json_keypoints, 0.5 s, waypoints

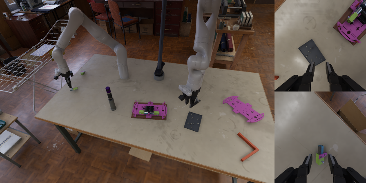R 368 -721 841, 6 -6 -100, -73 -69 0, 42. L 410 293 931, 0 1 -100, -64 -76 -1, 29. Camera 1136 250 1712, -66 -28 -69, -32 94 -8
{"right": {"points": [360.8, -714.1, 960.7, 390.4, -699.7, 841.2, 344.9, -742.5, 841.1]}, "left": {"points": [409.9, 291.9, 1050.6, 394.2, 273.9, 930.4, 426.0, 311.7, 930.7]}}

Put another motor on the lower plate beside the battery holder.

{"right": {"points": [362.4, -715.6, 954.4, 390.3, -701.7, 834.7, 346.7, -742.2, 834.7]}, "left": {"points": [409.9, 292.1, 1050.6, 394.1, 274.1, 930.4, 426.0, 311.9, 930.7]}}
